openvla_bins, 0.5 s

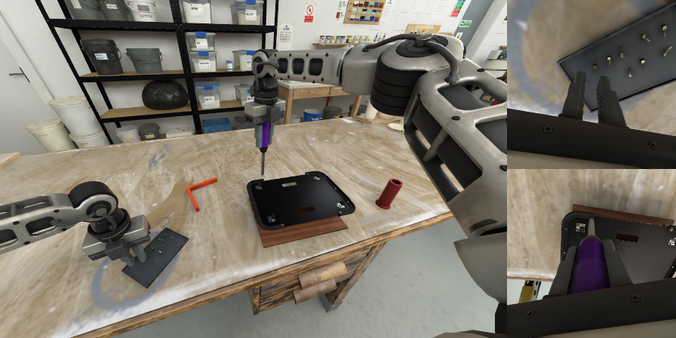R 32 -86 545, 0 82 57, 82 -33 48, 29. L -302 231 448, 0 82 58, 90 -24 35, 16. Base. Head -20 35. Camera 485, 0 -82 -57

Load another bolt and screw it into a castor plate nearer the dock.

128 136 133 128 128 128 1 130 140 137 128 116 120 20 128 128 128 128 128
